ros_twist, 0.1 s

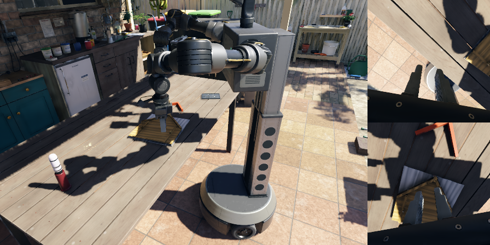R 499 -211 237, 0 0 -100, -99 -17 0, 22. L 468 328 239, 0 0 -100, 0 -100 0, 25. Base. Camera 375 1177 767, 0 -86 -51, -100 2 -4

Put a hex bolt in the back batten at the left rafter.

right_twist: {linear: {x: 0.000, y: 0.000, z: 0.000}, angular: {x: 0.00, y: 0.00, z: 0.00}}
right_gripper: {position: 0.022}
left_twist: {linear: {x: 0.002, y: -0.010, z: -0.001}, angular: {x: 0.00, y: 0.00, z: 0.00}}
left_gripper: {position: 0.025}
cmd_vel: {linear: {x: 0.000, y: 0.000}, angular: {z: -0.02}}
